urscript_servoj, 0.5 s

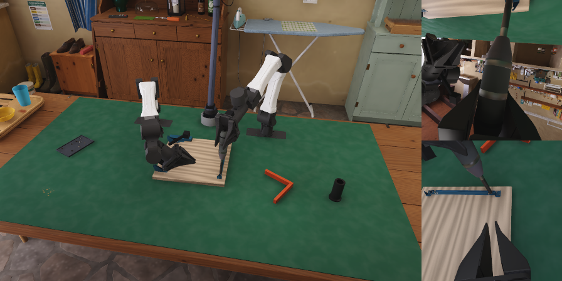R joints 21 46 64 64 45 97, 457 12 96, -19 68 -71, 96 27 0, 12. L joints 29 -16 139 -15 95 -2, 421 119 160, 87 -38 -30, 42 91 5, 35. Camera 1441 267 916, -80 -15 -58, -18 98 0
servoj([0.3628, 0.8082, 1.1175, 1.1234, 0.7871, 1.7007]) # right
rq_move(213) # right
servoj([0.5066, -0.2825, 2.4291, -0.2695, 1.6603, -0.0289]) # left
rq_move(136) # left

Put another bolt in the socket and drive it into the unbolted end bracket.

rq_move(170) # left
